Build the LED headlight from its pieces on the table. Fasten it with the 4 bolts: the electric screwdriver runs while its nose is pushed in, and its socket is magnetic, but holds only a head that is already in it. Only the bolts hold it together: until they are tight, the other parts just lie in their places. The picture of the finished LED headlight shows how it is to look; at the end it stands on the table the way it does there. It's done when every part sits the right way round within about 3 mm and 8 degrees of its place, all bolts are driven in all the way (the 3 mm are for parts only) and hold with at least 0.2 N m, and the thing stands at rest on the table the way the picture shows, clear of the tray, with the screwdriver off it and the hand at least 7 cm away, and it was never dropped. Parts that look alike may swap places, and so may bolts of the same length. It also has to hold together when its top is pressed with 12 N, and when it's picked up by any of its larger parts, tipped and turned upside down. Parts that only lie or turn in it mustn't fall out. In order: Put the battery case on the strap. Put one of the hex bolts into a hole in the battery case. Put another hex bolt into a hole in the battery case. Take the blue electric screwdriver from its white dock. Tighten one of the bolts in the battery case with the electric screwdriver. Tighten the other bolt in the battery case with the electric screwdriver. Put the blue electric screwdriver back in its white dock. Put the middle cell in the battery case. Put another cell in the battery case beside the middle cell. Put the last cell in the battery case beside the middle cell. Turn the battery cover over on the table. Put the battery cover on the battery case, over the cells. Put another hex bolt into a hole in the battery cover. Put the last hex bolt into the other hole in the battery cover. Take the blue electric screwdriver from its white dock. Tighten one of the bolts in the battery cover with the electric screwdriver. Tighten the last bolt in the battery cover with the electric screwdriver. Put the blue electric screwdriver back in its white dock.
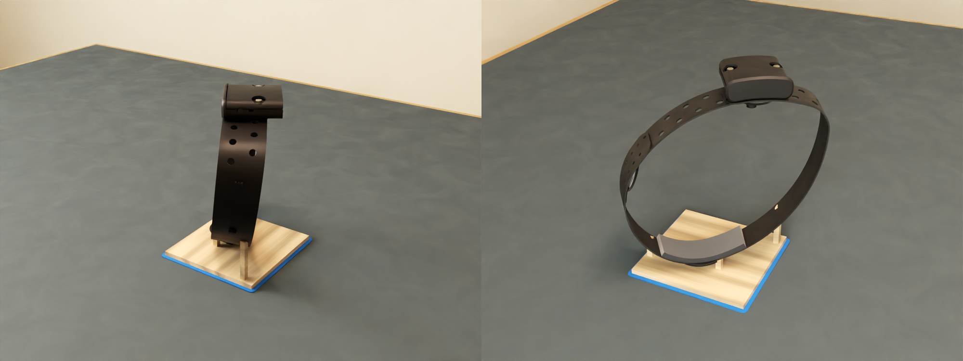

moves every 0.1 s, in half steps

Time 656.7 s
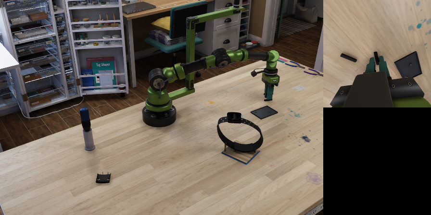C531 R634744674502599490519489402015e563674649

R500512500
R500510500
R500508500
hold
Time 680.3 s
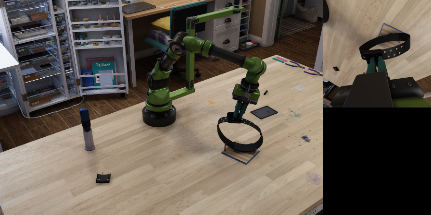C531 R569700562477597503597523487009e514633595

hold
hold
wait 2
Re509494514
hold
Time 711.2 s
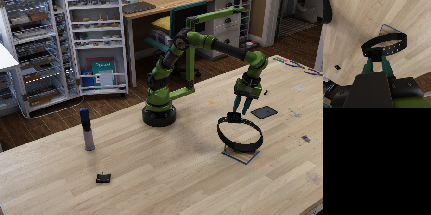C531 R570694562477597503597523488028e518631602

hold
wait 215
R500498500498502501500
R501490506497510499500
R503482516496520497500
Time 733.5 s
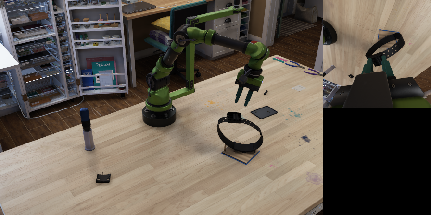C531 R575689572480598504587520455028e518629607

R551492578490554498500
R552500581493554499500
R553508583493552499500
R553514583493552499500
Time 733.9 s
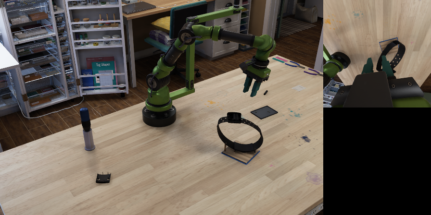C531 R587688589482598505563515423028e523629612

R552518586494552501500
R550522585494552501500
R545524585496552500500
R543522586495552498500
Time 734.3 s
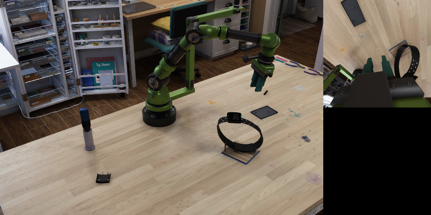C531 R597693608484598507528511405028e530631618

R544526587494552501500
R542528587494552501500
R538530588496554500500
R536532589496556500500
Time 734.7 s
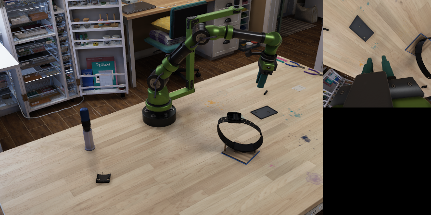C531 R607699627486599508489507401028e537634624

R534534590496558502500
R533534588496558502500
R532536589498558501500
R529538588498560501500
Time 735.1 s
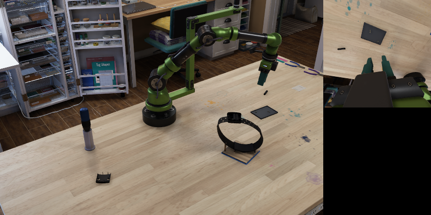C531 R613706644488599510453503412028e544639632

R526540583498562501500
R527540580501562502500e524526526
R528542577501562502500e527532514
R527542576501562502500e526534508
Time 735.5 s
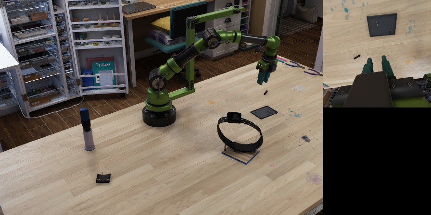C531 R619714663492599514419501442028e550646639

R525542575503562501500e525534506
R526542572504560500500e522534509
R528542567504560500500e521536512
R530540563506560499500e523540511
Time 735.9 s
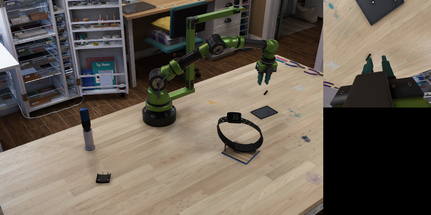C531 R625725681498598518401500490028e555654641

R532540558506560499500e522542509
R531540551506558499500e519542513
R530538543506554499500e517540512
R528534535505548497500e515538508
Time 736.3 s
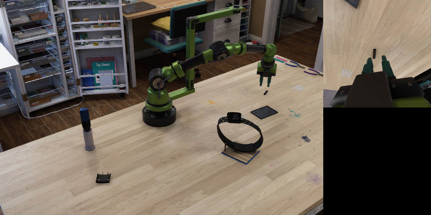C531 R632734692507597521405500532028e560664645

R526528525505538497500
R519522517505528497500e509524505
R511512508
R504502503502504499500
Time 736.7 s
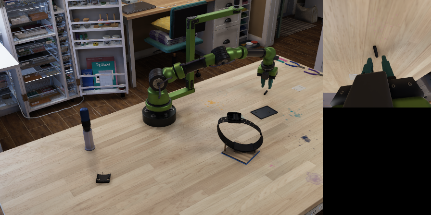C531 R636739696513597522414500551028e562669646

hold
hold
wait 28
R500500500500500500472
R501506502
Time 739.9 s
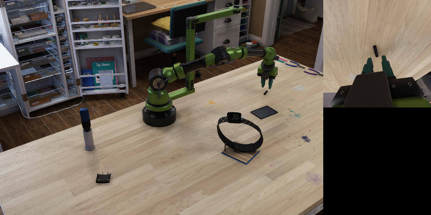C531 R636739696513597522414500552028e562669646

R502512504
R504514503
R505514502
R505516502
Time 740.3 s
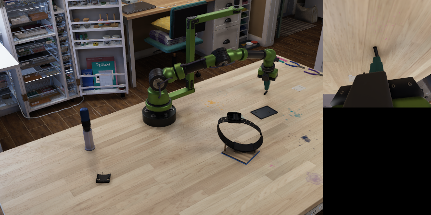C531 R637742697513597522414499552000e562671647

R504516503
R504512503
R503508501
R500506500
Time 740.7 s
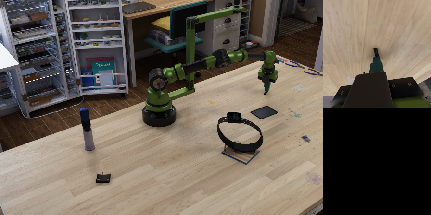C531 R637744697513597522414500552000e563674648

R498506501
R498504501
R496504502
R496504502
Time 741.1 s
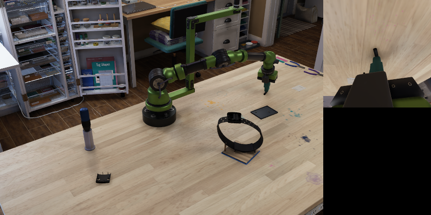C531 R637745697513597522414500552000e563673647

R496504502
R496500502
R498496501500502500528
R500488500
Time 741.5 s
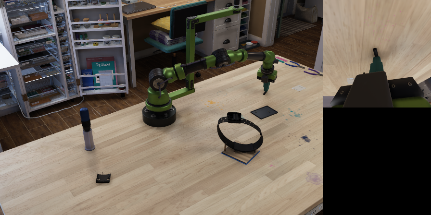C531 R636744698513597522415500552000e563673647

R500482500500500500500
R500480500
R502480499
R502486499
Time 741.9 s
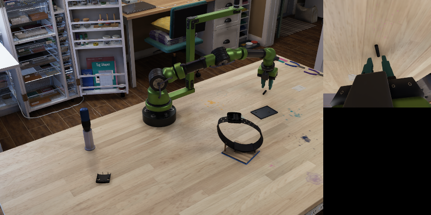C531 R637740698513597522415500552028e562671647

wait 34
R500500500500500500472
R498502501
R495508503
R495512503
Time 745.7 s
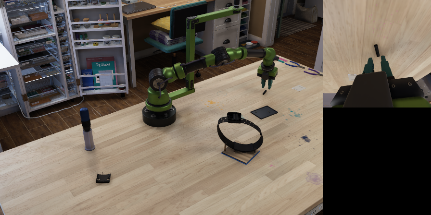C531 R636740698513597522415500552017e562670647

R495514503
R496514502
R496512502
R496510502
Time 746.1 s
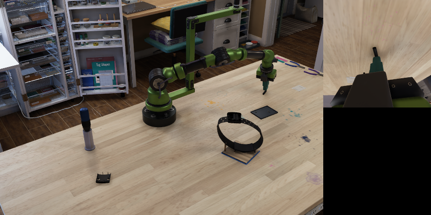C531 R635743698513597522415500552000e562671647

R498508501
R500506500
R500506500
R502504499
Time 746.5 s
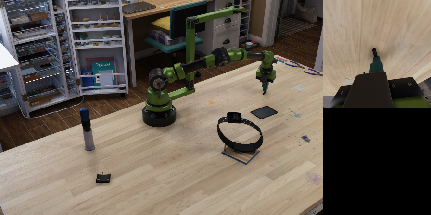C531 R635745698513597522415500552000e562671647

R504502498
R505502497
R506502495
R506502495
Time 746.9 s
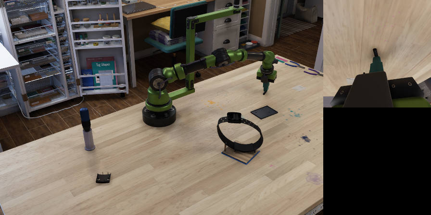C531 R636745698513597522415500552000e563672647

R506502495
R503500496
R499496498500500500528
R498488501
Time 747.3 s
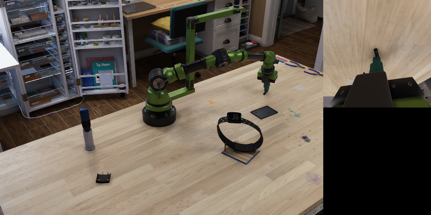C531 R637744697513597522415500552000e563673647

R497480504
R495478504
R495480503
R496488502
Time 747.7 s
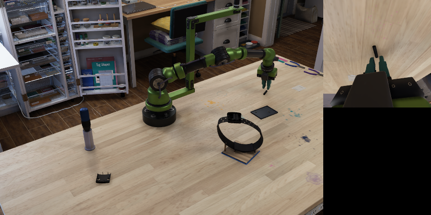C531 R636740698513597522415500552022e562670647

hold
R500500500
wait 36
R500502500497500499487
R501508497495500494500
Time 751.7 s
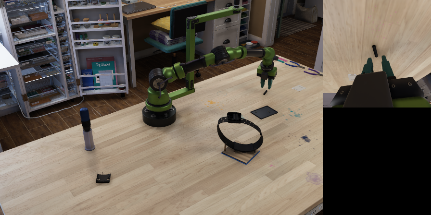C531 R636740698514597521415501552028e562669647

R500512496495500489500
R500516496495500489500
R500514496493500490500
R499516498494500492500
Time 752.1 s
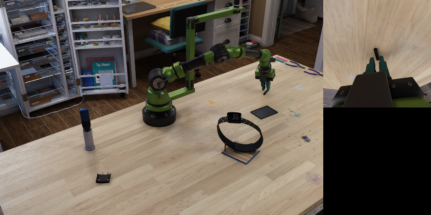C531 R636743697522596517415510552015e561666647

R499514498497500495500
R499512498498500496500
R500508500
R501508502
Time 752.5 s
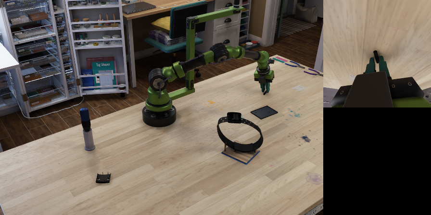C531 R636746697524596516415513552015e560666647

hold
hold
hold
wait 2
Re492488520
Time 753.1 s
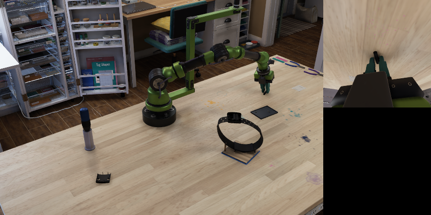C531 R636746697524596516415513552015e561666647

hold
hold
R499502498
hold
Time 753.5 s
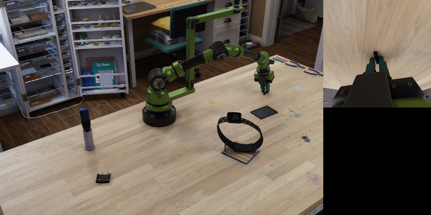C531 R636746697524596516415513552015e560665649

hold
hold
hold
R500500500500500500493
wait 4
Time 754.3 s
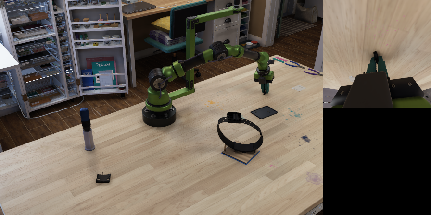C531 R636746697524596516415513552009e560665649

hold
R500496500
R500486500
R502478499
R502476499e500494491
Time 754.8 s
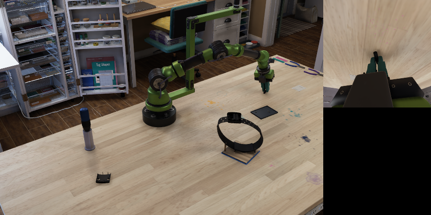C531 R636744696524596516415513552009e559664649

R500482500
R500492500
hold
hold
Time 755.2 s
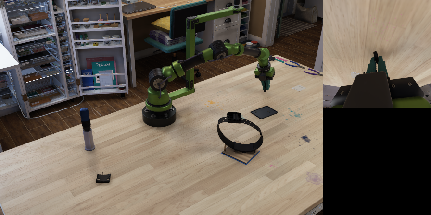C531 R636741696524596516415513552009e559663648

hold
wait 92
R493494490498492501500
R485484474497482499500e494478465
R476472458495470498500
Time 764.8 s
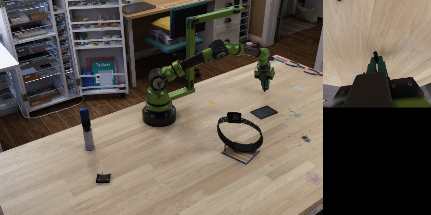C531 R634740694523596516412513546009e559661645

R466464448490460498500
R458458440488452499500
R454452431487446502500
R451450426487442504500
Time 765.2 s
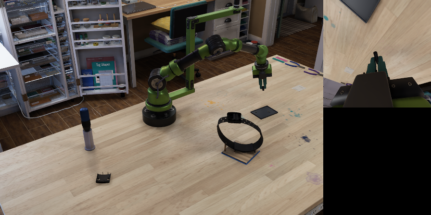C531 R626731681519597516402517512009e553650633

R450450424485442505500e465462446
R449448422483440506500
R448446420484440508500
R448448420483440510500
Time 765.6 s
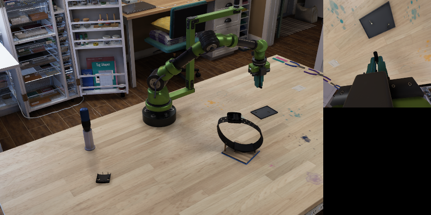C531 R615719664509599511407512467009e544641622

R451450421482440513500
R452450423482440513500
R450450424483442515500
R448450423481442516500e461474488
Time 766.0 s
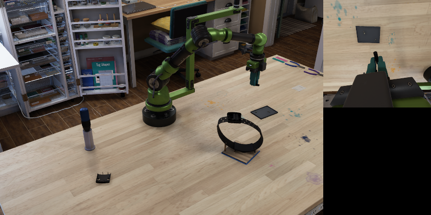C531 R604708647498600499430498429009e535634619

R447450421482440518500
R448450419482440518500
R449452416483442519500
R452452414483442519500
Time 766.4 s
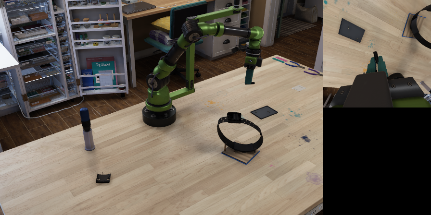C531 R593698630490598484469481407009e525628617

R454452413485442520500
R456452413487442519500
R456454413487442519500
R456460413490440520500
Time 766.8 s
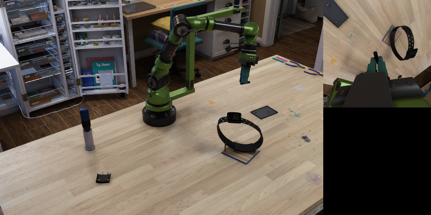C531 R583687611487594469515471405009e513622620

R458466412494440520500
R458474409497440517500
R460480408499440516500
R463490409501440515500
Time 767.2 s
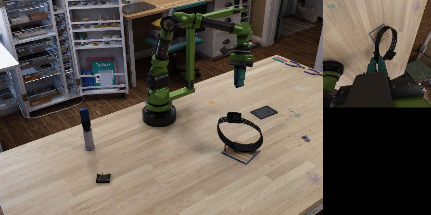C531 R574682591491592462558473423009e502618624

R466502410505440511500
R467520412508442507500
R471534416506442504500
R478542426506444499500
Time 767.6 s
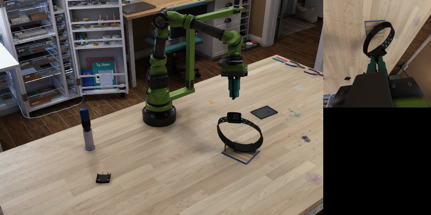C531 R567685572503594465587481455009e497617627

R484546439505450497500
R489544454505458496500
R493536468502468495500e490504474
R498522481500482496500
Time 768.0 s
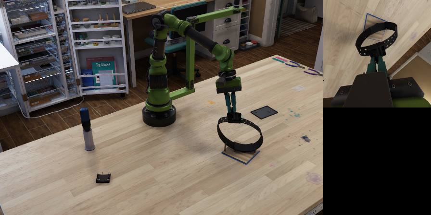C531 R564695561516594471596479484009e495618622

hold
R500500500500498500500
hold
R500500500
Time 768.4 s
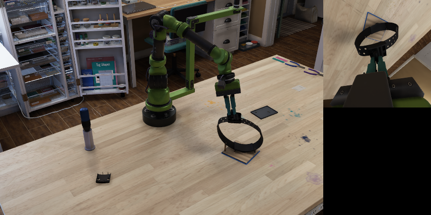C531 R564696561518594472597478487009e494618621

hold
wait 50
R500506500
R500512500
R500514500502500499500
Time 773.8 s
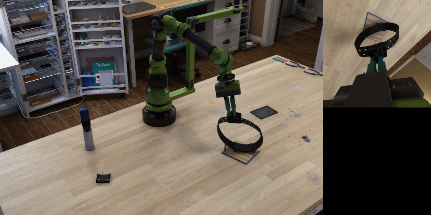C531 R564697561518594472597478487009e494618621

R498514501
R498510501
R500506500
R500504500
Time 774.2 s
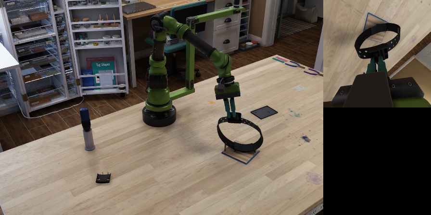C531 R564699561518594473597478487009e494618620

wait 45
R500500500500500500503
hold
hold
hold
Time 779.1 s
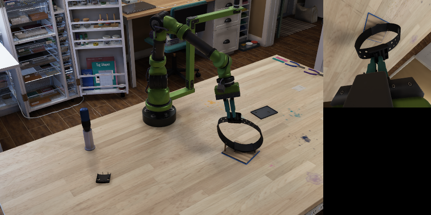C531 R564700561518594473597478487011e494618620

hold
hold
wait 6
Re506498508
R500498500
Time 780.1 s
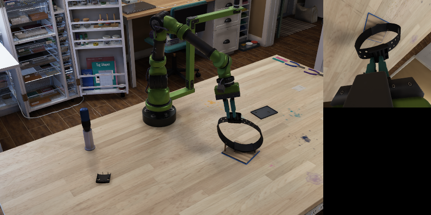C531 R563700561518594473597478487012e495618620

R499490503
R497486504500500500515
R498482505
R498480505
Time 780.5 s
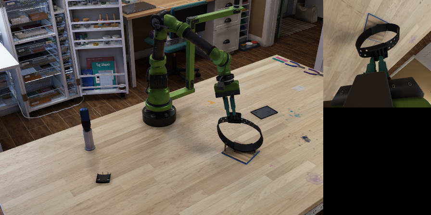C531 R563697561518594473597478487012e495618623

R497480504
R497484504
hold
R498498501
